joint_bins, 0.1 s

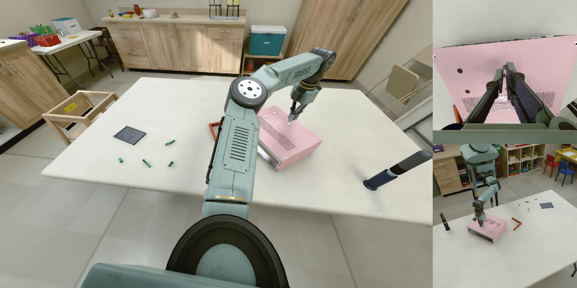R joints -3 106 99 54 72 92 9, 830 -274 143, 0 -1 -100, -86 -50 0, 5. Torso joints 607. Base. Camera 233 11 574, 65 9 -75, 13 -99 0

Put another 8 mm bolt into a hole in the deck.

129 127 128 128 128 128 128 0 128 128 128 128
